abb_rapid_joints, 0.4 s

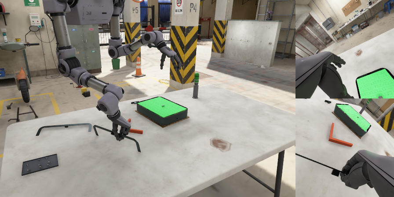R joints -2 -1 79 22 -72 -80, 348 -216 55, -7 -24 -97, 27 93 -25, 0, tips 15 47 122, 21 54 125, 5 50 123, -12 43 56, -28 40 51. L joints -14 7 131 11 -75 -4, 400 269 321, 8 -2 -100, -98 17 -9, 96, tips 15 13 122, 26 -106 124, 5 -106 125, -16 -106 122, -40 -102 103. Torso joints 676. Base. Camera 954 -956 641, -47 80 -37, 87 50 -1
T_ROB_R: MoveAbsJ [-2.0,-1.1,78.8,21.6,-71.7,-80.0], vmax, fine, tool0;
T_ROB_R: g_MoveTo 0.0;
T_ROB_R: Set_thumb [15.4,46.6,121.7];
T_ROB_R: Set_index [21.0,54.1,125.2];
T_ROB_R: Set_middle [5.0,50.2,122.6];
T_ROB_R: Set_ring [-11.8,43.3,55.8];
T_ROB_R: Set_little [-27.7,39.9,50.9];
T_ROB_L: MoveAbsJ [-13.9,7.0,130.6,11.3,-74.6,-4.5], vmax, fine, tool0;
T_ROB_L: g_MoveTo 96.0;
T_ROB_L: Set_thumb [15.3,12.6,122.5];
T_ROB_L: Set_index [25.9,-105.5,124.3];
T_ROB_L: Set_middle [5.0,-106.1,125.3];
T_ROB_L: Set_ring [-16.1,-105.8,121.9];
T_ROB_L: Set_little [-39.8,-102.2,103.1];
Set_torso [676.0];
Set_base [0.0,0.0,0.0];

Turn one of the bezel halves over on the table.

T_ROB_R: MoveAbsJ [-1.0,-4.1,77.7,18.3,-71.6,-79.2], vmax, fine, tool0;
T_ROB_R: Set_thumb [17.7,60.5,115.5];
T_ROB_R: Set_index [20.1,42.7,120.6];
T_ROB_R: Set_middle [5.0,45.7,120.5];
T_ROB_R: Set_ring [-11.7,43.3,55.9];
T_ROB_R: Set_little [-27.3,39.4,51.2];
T_ROB_L: Set_thumb [15.2,12.6,122.5];
T_ROB_L: Set_index [26.3,-105.7,124.3];
T_ROB_L: Set_middle [5.0,-106.3,125.3];
T_ROB_L: Set_ring [-16.2,-106.0,121.8];
T_ROB_L: Set_little [-39.3,-101.9,104.0];
Set_base [0.0,0.2,0.0];
